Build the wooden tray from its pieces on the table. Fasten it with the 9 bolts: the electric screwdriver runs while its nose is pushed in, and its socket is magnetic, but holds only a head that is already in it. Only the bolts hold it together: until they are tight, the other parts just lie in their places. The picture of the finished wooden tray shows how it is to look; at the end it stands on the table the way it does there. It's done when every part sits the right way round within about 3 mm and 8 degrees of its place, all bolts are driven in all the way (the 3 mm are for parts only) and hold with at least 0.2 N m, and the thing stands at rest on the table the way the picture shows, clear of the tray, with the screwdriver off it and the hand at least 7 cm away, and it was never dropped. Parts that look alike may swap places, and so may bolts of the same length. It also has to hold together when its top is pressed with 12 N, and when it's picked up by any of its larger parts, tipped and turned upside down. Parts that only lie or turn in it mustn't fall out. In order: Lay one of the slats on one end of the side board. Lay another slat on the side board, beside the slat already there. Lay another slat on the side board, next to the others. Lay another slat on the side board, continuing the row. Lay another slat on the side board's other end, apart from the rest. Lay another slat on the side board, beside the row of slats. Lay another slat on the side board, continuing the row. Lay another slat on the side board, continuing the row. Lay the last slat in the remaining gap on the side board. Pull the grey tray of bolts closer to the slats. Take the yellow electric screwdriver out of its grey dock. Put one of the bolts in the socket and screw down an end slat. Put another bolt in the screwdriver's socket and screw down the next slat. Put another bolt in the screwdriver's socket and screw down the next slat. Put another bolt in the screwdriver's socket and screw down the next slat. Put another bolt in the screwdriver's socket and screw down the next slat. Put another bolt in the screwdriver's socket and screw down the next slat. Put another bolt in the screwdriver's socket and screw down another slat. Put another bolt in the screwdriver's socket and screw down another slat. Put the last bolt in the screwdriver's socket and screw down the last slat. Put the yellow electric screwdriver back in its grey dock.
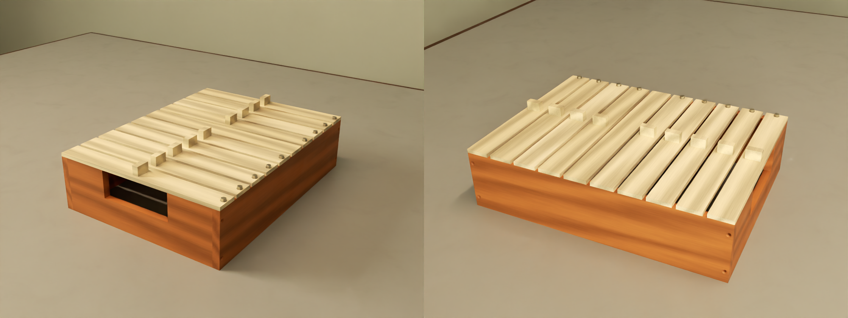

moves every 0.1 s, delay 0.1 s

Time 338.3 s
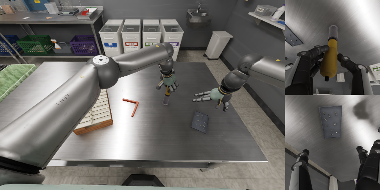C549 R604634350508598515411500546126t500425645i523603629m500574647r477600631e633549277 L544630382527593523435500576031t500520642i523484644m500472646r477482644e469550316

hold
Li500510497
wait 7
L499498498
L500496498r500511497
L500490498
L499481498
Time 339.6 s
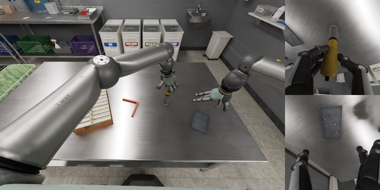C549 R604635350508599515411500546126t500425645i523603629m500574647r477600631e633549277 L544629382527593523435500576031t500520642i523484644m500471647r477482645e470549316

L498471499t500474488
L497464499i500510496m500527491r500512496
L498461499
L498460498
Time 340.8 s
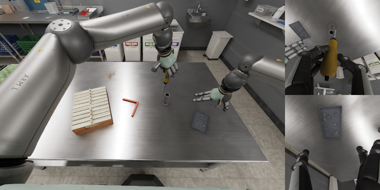C549 R604634350508598515411500546126t500425645i523603629m500574647r477600631e634549277 L535596377527593523435500576031t500520643i523484644m500471647r477482645e455528317

hold
hold
hold
hold
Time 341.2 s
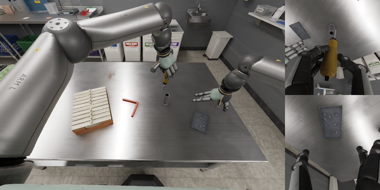C549 R604635350508599515411500546126t500425645i523603629m500574647r477600631e633549277 L534597377527593523435500576031t500520643i523484644m500471647r477482645e454528317

Li500510496
Lt500474488
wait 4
B500503500
B500515500
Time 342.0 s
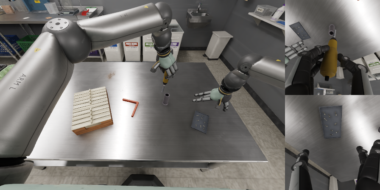C549 R604635350508598515411500546126t500425645i523603629m500574647r477600631e633549277 L534597377527593523435500576031t500520643i523484644m500471647r477482645e454528317

B499531501
B499544502
B499549502
L495497498 B499545502
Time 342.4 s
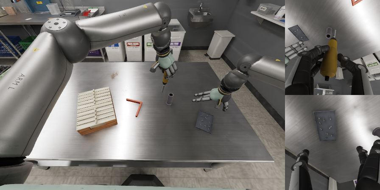C549 R602635350508599515411500546126t500425645i523603629m500574647r477600631e629549278 L533596377527593523435500576031t500520643i523484644m500471647r477482645e449528317

Lt500474489 B499534501
B499516500
hold
Lt500474488m500527491
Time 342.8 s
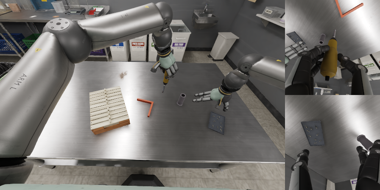C549 R605634350509598515411501546126t500425645i523603629m500574647r477600631e636549277 L535596377528593523435501576031t500520643i523484644m500471647r477482645e458528317

hold
hold
hold
hold
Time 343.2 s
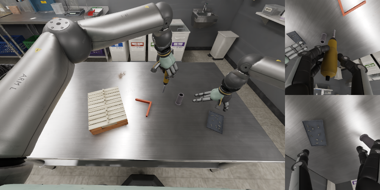C549 R603635350508599515411500546126t500425645i523603629m500574647r477600631e632549277 L534596377527593523435500576031t500520643i523484644m500471647r477482645e453528317

hold
hold
hold
hold
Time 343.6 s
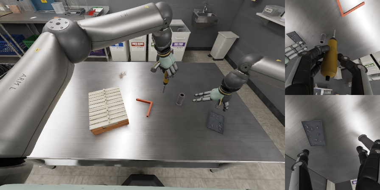C549 R604635350508599515411500546126t500425645i523603629m500574647r477600631e633549277 L534596377527593523435500576031t500520643i523484644m500471647r477482645e454528317

hold
hold
hold
hold
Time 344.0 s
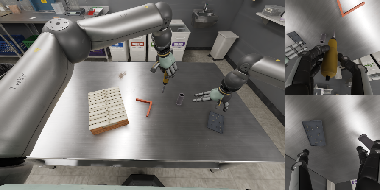C549 R604635350508598515411500546126t500425645i523603629m500574647r477600631e633549277 L534596377527593523435500576031t500520643i523484644m500471647r477482645e454528317

hold
Rt500501500m500499500r500502498
R499500499500497500500t500503500m500496500
R500501498499493499500t500503501i500499501m500495502e498495503 Lm500528490
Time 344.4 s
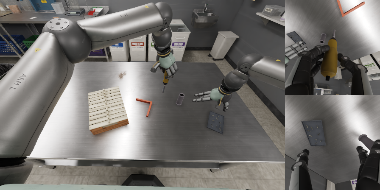C549 R604635350508598515411500546126t500425645i523603629m500573647r477600631e633549277 L534596377527593523435500576031t500520643i523484644m500471647r477482645e454528317

R503505497498485498500t500507502i500497503m500489503r500499501 Li500511496
R506509496497475497500t500509503i500493506m500486504r500496503
R509514494495466497500i500492506r500494505
R509514496495461497500t500506501i500493506m500492501r500493505e499500502
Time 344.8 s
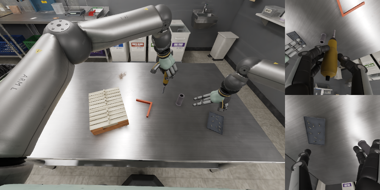C549 R606640349507599513402504518110t500433647i523598633m500561650r477597634e634550277 L534598377527593523435500576031t500520643i523484645m500472647r477482645e454529318

R510516496495459497500i500494505r500493505 Le504504499
R510515496496458497500t500503500i500493504m500497500r500494504e498502503
R510515494496457497500t500504499i500495503m500497499r500494504 Le504503499
R510514494496456497500t500505499m500496499r500495503e497499504
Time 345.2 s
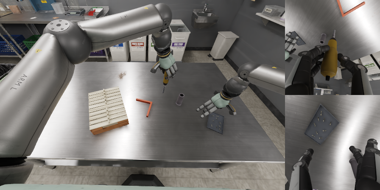C549 R610647348504599509410508458099t500437648i523589640m500555651r477590639e633551276 L534598377527593523435500576031t500520643i523484645m500472647r477482645e454530317

R511517492495455498500t500505499m500496499 Le505504499
R510514495496456499500t500507500m500493499r500497501e497498506
R510518492496457499500t500507499m500493498r500497501
R510513496497458500500t500508499i500505497m500492498r500497502
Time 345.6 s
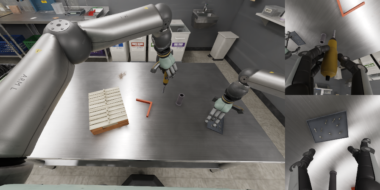C549 R615653345502600504455505411086t500444647i523584643m500548649r477584642e633550278 L534597377527593523435500576031t500520643i523484645m500472647r477483645e454528317

R510516495497460500500t500509498m500492498r500495502
R509516496498464500500t500510498m500491498r500496502
R506517497499473500500t500510498m500491498r500498501
R504518497499483500500t500510499m500492499r500498501
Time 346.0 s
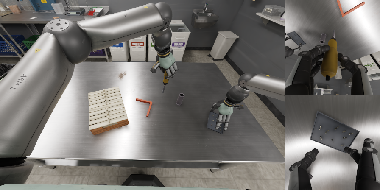C549 R620661344500600501510501400065t500454646i523588641m500537647r477579645e631552280 L534597377527593523435500576031t500520643i523484645m500472647r477483645e454529317

R501515498499491500500t500508499m500493499
R500511499t500508499m500494499r500499500
R499505499r500499500
R499501498501500500500t500504499
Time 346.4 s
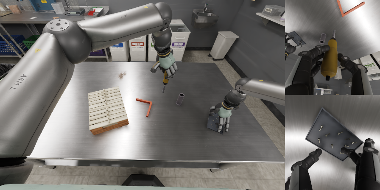C549 R621667343500600499521499402048t500464644i523589640m500529645r477578645e630554282 L534597377527593523435500576031t500520643i523484645m500472647r477483645e454529317

Rt500502499m500499499 Li500511495
Rt500501499m500499499
Rt500500499
Rt500500499m500500499
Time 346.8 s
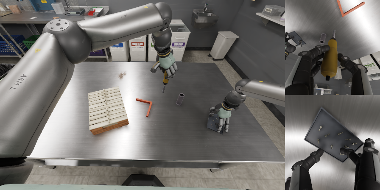C549 R621668343500600500521500402043t500466643i523589640m500527644r477577645e630554281 L534597377527593523435500576031t500520643i523484645m500472647r477483645e454529317

Rt500500499m500500499
Rt500500499 Lt500475488
Rt500500499m500500499
Rt500501499m500500499
Rt500501499m500500499
Rt500500499m500500499
Rt500500499
Rt500500499m500500499
Rt500500499
Rt500500499
hold
Rt500500499m500500499
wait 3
Rt500500499 Lt500475489
hold
hold
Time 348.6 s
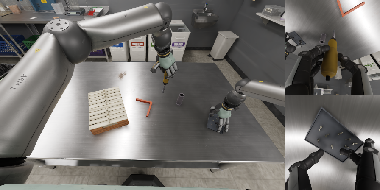C549 R621668343500600500521500402041t500468639i523589640m500526641r477577645e630554281 L534597377527593523435500576031t500520644i523484645m500472647r477483645e454529317

hold
Lt500474488
Lr500510496
Rm500500499
hold
hold
Rt500500499
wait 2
Rm500500499
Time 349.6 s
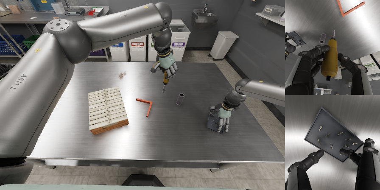C549 R621668343500600500521500402040t500468637i523589640m500526639r477577645e630554281 L534597377527593523435500576031t500521644i523484644m500472646r477483645e454529317

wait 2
Rt500500499m500499499
Rm500499499
R499500499500501500500t500501499m500499499 L495498497500499499500
R499503499500502500500t500501499m500499498 L491499495501498497500
R499507499500502500500t500501499 L481500491502497493500
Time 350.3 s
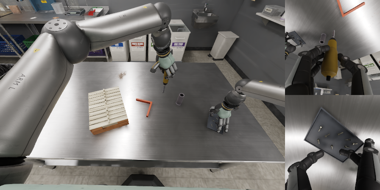C549 R621669343500600500520500402037t500469635i523589640m500525637r477577645e630555282 L533597377529593524434501575031t500521644i523484644m500472646r477483645e450529318

R498510499500503500500t500501498m500499497 L470501486502495489500r500509497
R498509499500503500500t500501498m500500497 L460501483503492485500
R499506499501502500500t500504496m500492492 L455502480503492483500
R499505499501501500500t500510493m500491492 L453503478502492482500e419529482
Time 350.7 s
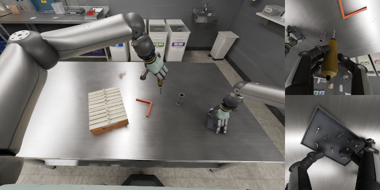C549 R621672343500600500517500401033t500471632i523591639m500522633r477579644e629557283 L518598370543584532428511568031t500521644i523485644m500472646r477483645e419538318

R499505498t500512494m500490494 L453503477502492481500
R500505498t500508496m500496498 L454504478501492481500
Rt500505498m500498499 L453506479500493481500
Rt500504499m500498499 L455506481500494481500
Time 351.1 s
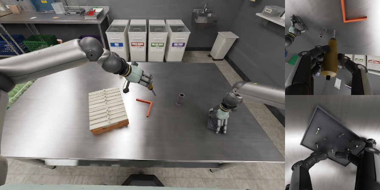C549 R622673344500600498516498401015t500481627i523591639m500514627r477580644e629557284 L499600362561569540426531560031t500521644i523485644m500472646r477483645e387552303

Rt500504500m500497500 L454505481500494481500
Rt500504500m500496500 L455504480500495481500
Rt500504499m500496500 L453503480500495480500
R499504497t500504499m500496499 L453503479499495480500
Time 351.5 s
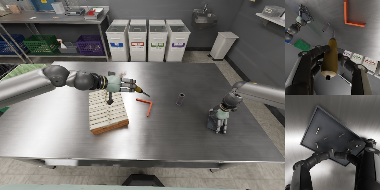C549 R622673344500600498516498401007t500485627i523591638m500510627r477580644e629557285 L479602354574550546433551553031t500521644i523485644m500472646r477483645e365561275

Rt500504499m500496499 L455503480499496480500i500509496
Rt500504500m500496500 L462504483499497481500
R500503497t500504500 L471505487500498484500
R500500497t500504499m500497500 L484507492500499489500
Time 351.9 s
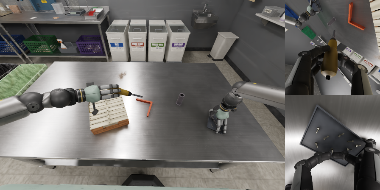C549 R622672344500600498517498401000t500489627i523591639m500506627r477579644e629557285 L463604347582529549446568549031t500521644i523485644m500472646r477483645e357560254

R500498498t500504499m500496499 L498507497500500494500
R499496498502501500500m500496499e502495497 L504506500
R498493499t500504499m500496499 L505504500500500499500
R494490500501505500500m500496499 L503501500
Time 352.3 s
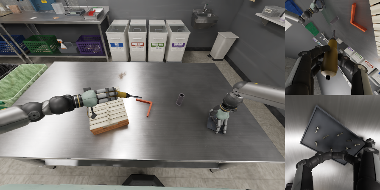C549 R621672344500600499516499401000t500491627i523589640m500505627r477578645e629557283 L462608346583525549450571549031t500521644i523485644m500472646r477483645e357561254

R487486501500511502500t500504499m500495499
R474484503499519503500m500495498
R462484504498527504500
R455485504496532505500t500505498m500494497
